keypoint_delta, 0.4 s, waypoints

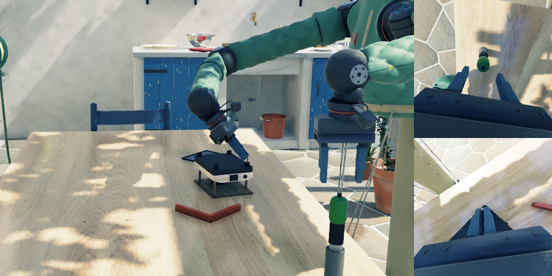R 120 472 1737, 63 76 -15, -25 2 -97, 6. L 273 346 1123, 1 100 0, -100 1 -3, 60. Camera 593, 0 24 97, 100 -2 0

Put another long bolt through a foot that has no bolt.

R500505500498500493502500505 L501500500498500499498502499
